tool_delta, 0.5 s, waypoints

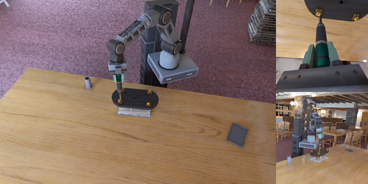R -98 772 817, 4 98 -20, 98 0 19, 30. Base. Camera 1088, 1 73 68, 100 -1 0

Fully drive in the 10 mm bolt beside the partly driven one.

R495500503500500500470
